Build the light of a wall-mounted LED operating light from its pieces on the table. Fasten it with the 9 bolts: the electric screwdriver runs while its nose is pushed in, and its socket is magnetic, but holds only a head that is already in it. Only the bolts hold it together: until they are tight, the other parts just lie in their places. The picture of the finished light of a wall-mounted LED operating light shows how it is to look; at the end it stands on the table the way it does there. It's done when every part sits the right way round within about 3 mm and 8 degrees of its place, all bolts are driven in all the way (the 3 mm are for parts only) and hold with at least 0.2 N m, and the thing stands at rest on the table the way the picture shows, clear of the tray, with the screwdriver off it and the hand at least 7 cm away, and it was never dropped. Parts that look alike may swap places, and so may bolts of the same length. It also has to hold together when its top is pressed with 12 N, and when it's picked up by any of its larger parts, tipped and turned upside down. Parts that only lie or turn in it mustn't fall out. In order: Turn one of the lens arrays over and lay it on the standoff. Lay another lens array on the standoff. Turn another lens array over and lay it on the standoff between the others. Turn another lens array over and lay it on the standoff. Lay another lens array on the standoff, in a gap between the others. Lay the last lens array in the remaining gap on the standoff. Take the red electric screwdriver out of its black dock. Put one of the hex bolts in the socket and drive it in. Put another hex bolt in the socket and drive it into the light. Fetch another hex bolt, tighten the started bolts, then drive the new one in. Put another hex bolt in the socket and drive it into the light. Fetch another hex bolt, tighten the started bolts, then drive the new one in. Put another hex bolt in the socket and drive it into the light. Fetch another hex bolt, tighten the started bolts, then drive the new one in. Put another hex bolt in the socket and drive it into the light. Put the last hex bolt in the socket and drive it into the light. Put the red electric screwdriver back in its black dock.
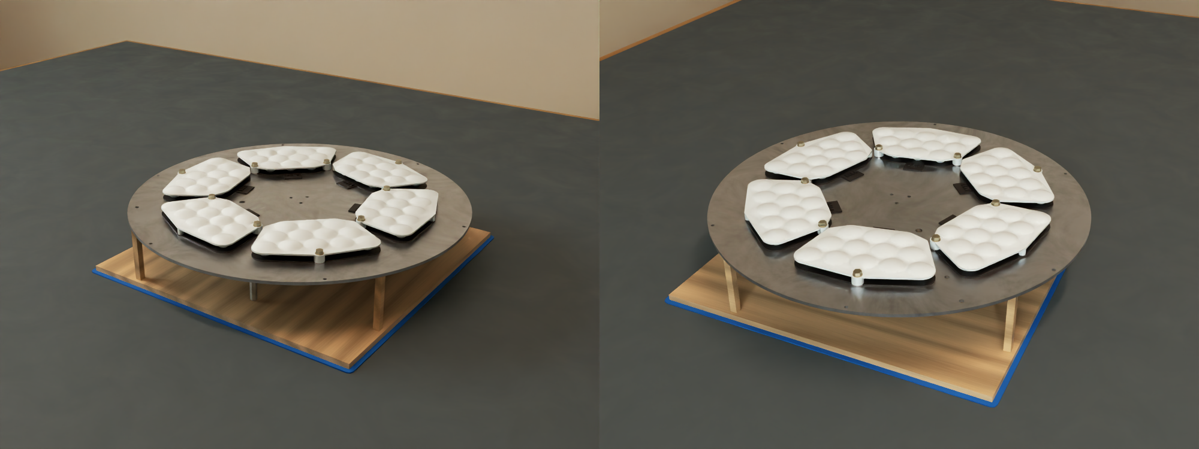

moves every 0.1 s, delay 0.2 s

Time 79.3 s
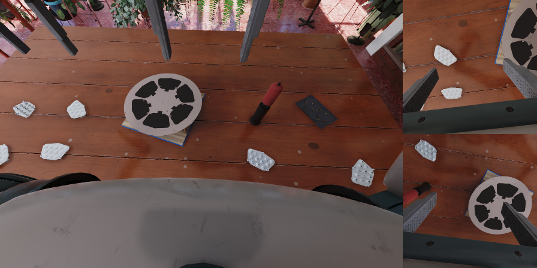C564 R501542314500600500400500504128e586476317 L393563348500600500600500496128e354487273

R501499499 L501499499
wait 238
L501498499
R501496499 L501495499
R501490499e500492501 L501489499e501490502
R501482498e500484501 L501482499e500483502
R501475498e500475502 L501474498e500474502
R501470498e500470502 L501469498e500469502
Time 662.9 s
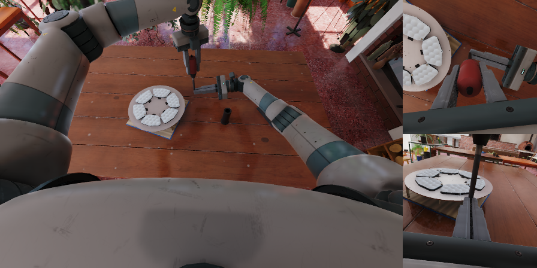C564 R489651391402517495495500600002e581611318 L489617391500600500589500545037e416554346

hold
hold
hold
hold
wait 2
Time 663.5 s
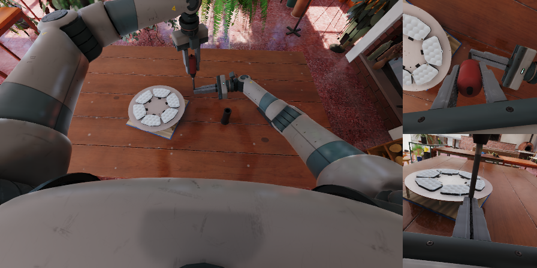C564 R489651391401516495495500600002e581611318 L489617391501600500589500545037e416553346

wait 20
R500498498500500500514
R500498498500500500508
hold
hold
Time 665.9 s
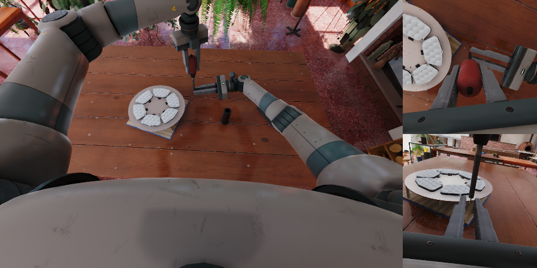C564 R489651391401516495495500600016e581611318 L489617391500600500589500545037e416554346

hold
R500499498
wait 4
L500497498
R503498499 L500495498
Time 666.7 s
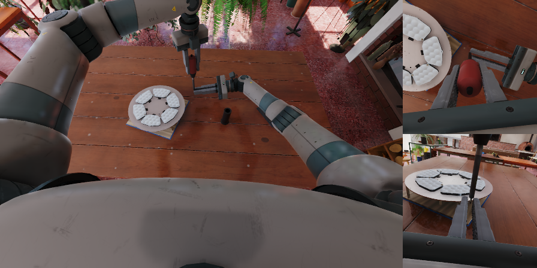C564 R489651391401516495495501600010e581611318 L489617391500600500589500545037e416554346

R507498498499500499500 L499492498
R515496496494501497500 L496488497
R524494493487502494500 L490486495
R533491489478504491500 L478486492
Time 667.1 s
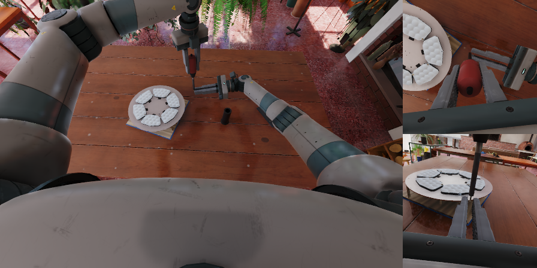C564 R490651391402517495495501600010e582611318 L489616391500600500589500545037e416553346

R541488486471506487500 L466489488
R545487483466508485500e559472496 L452494485
R546486481463510484500 L443498483e450500482
R548486481462513483500 L437501482
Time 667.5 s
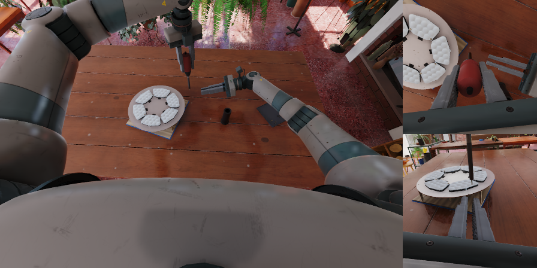C564 R499649389403524495500521598010e594608315 L483613389500600501589499545037e410551345

R549486481462515483500 L436501482
R550490480463516482500 L436502481
R549494479463517482500 L437502481
R549498480464519482500 L437502481
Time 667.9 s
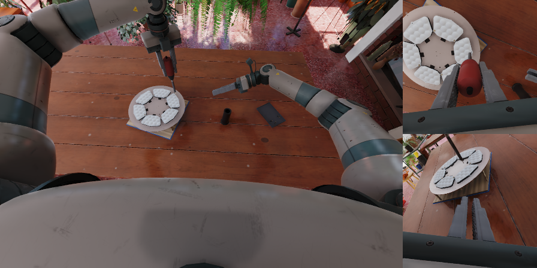C564 R517645382410542494523561576010e614596313 L462614383501600501589499545037e392552338

R549501481465521482500 L437503481
R550504481466522482500 L436503481
R550505481467524482500 L437503482
R550505481468525482500 L441505483
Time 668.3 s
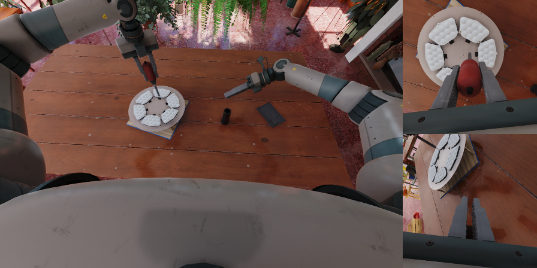C564 R533645376418557493551577539010e627582310 L441615378501600501589499545037e375553327

R551505482470527481500 L447508484
R551505482471528481500 L460511486
R551505482472529481500 L472512490
R551508481474530481500 L485510493
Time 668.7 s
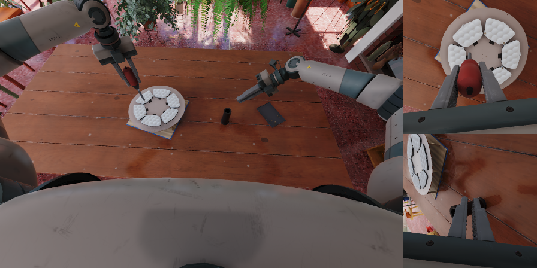C564 R549647371430571492571570494010e636571307 L422618372501600500589499545037e361553315

R551512481475531481500 L494508496
R551518481477532481500 L499504498500500501500
R550521482478534481500
R550524482480535481500
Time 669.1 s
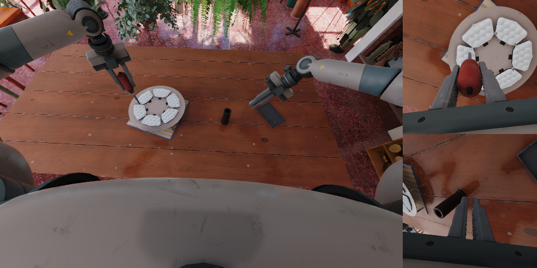C564 R566650365443582492574546451010e643562303 L417622371500600500589500545037e357555309

R549525482482535481500
R547526482484534482500e504489497
R543525484487531483500
R534524488490525487500
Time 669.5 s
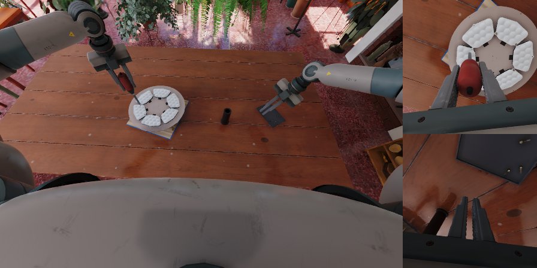C564 R582658360458590492554517418010e646557299 L417622371500600500589500545037e357555310

R525522492493517491500
R515518495496510494500
R507513497
hold
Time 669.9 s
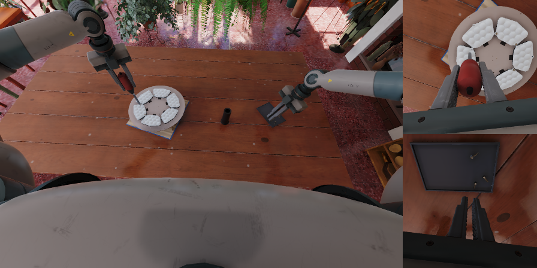C564 R592665357468594491533502406010e647555298 L417622371500600500589500545037e357555310

hold
hold
hold
hold
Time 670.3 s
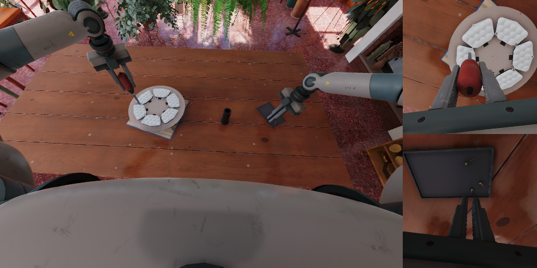C564 R594668356471595491529500404010e646556299 L417622371500600500589500545037e357555310

hold
hold
hold
hold
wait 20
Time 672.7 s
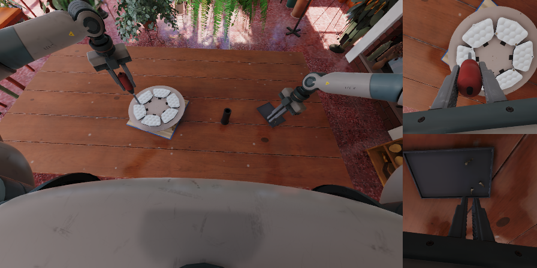C564 R594668356471595491529500404010e646556299 L417622371500600500589500545037e357555310

hold
hold
hold
hold
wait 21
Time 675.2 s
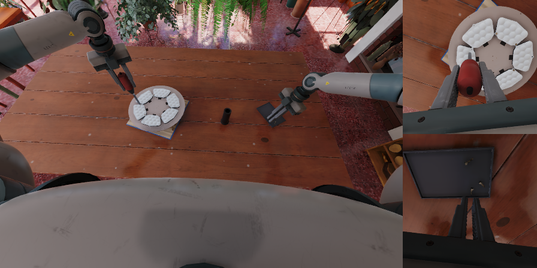C564 R594668356471595491529500404010e646556299 L417622371500600500589500545037e357555310

hold
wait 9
R500501499 L500499500
R501502499 L501499501
R502505500 L502500504
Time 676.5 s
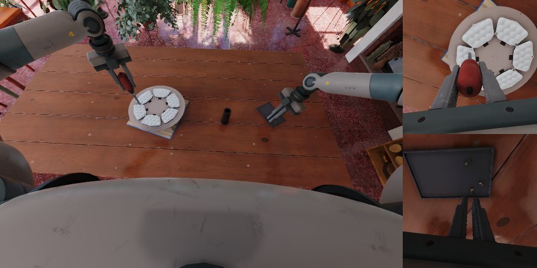C564 R594668356471595491529500404010e646556299 L417622371500600500589500545037e357555310

R503507501 L502501506
R503508500 L502502506
R502507499 L501502505
R501505499 L501502502
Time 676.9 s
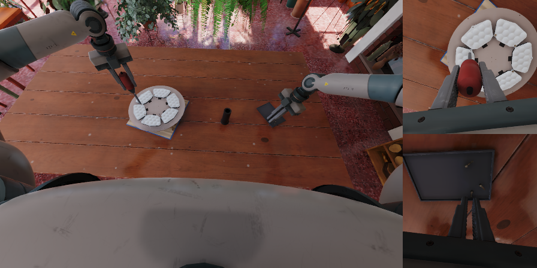C564 R595670357471595491529500404010e646557299 L417623372500600500589500545037e358555311

R500503499 L501502500
hold
L500501499
hold
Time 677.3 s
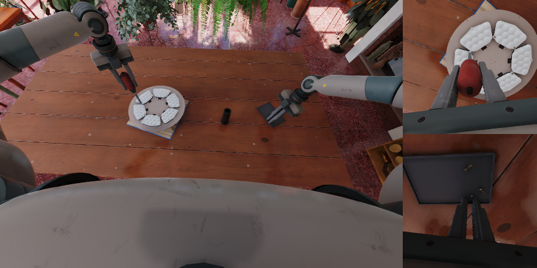C564 R595672356471595491529500404010e646558300 L418624373500600500589500545037e359556312

R500499499500500501497
hold
hold
hold
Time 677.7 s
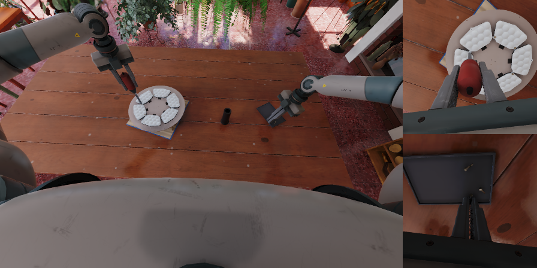C564 R595672356470595491529500404003e645559300 L418624373500600500589500545037e359556312

R500499499
hold
hold
R502499500501500499500
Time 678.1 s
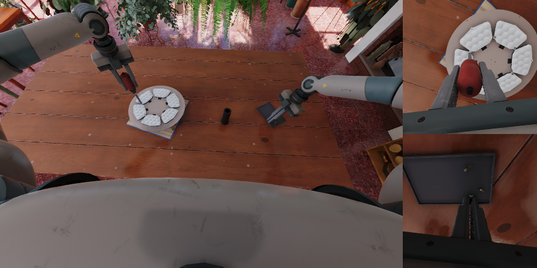C564 R595672356470595491529500404003e646559300 L418624373500600500589500545037e359556312

R504499501501500497500
R506500502502500494500
R507500503503500491500
R506500503504500486500
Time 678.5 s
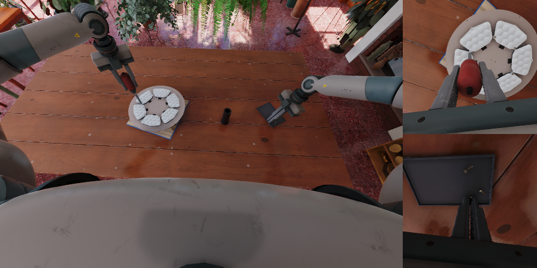C564 R595672357471595491529500404003e646559300 L418624373500600500589500545037e359556312

R505500502505500482500
R503501501506500481500
R502501500505500483500
R501501500504500488500e492501509
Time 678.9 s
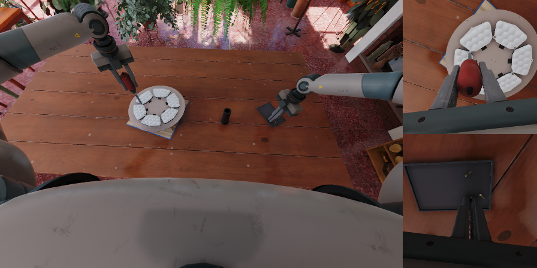C564 R598673358487599496529500404003e644556302 L418624373500600500589500545037e359556312

hold
R501500498
hold
hold
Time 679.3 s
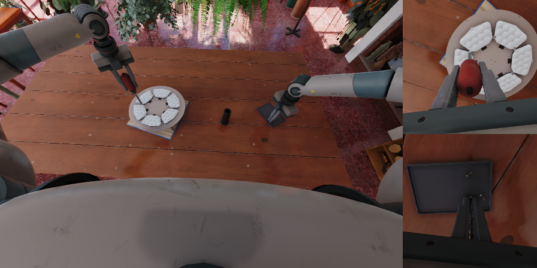C564 R598674358500600500529500404003e642555305 L418625373500600500589500545037e359556311

R500499499500500500495
hold
hold
hold
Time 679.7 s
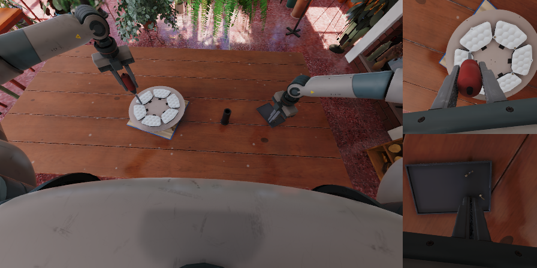C564 R598675358500600500529500404002e642555305 L418625373500600500589500545037e359556312

hold
hold
hold
hold
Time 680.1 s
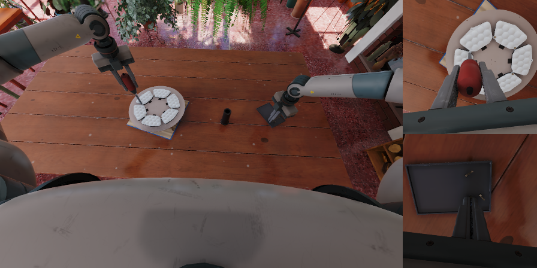C564 R598675358500600500529500404002e642555305 L418625373500600500589500545037e359556312

hold
hold
hold
hold
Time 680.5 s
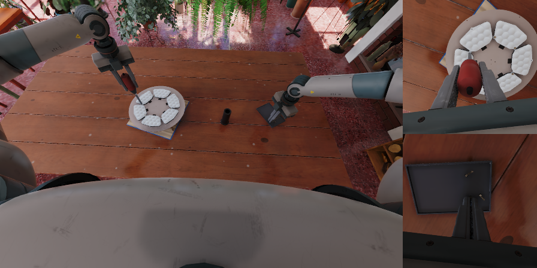C564 R598675358500600500529500404002e642555305 L418625373500600500589500545037e359556312

hold
hold
hold
hold
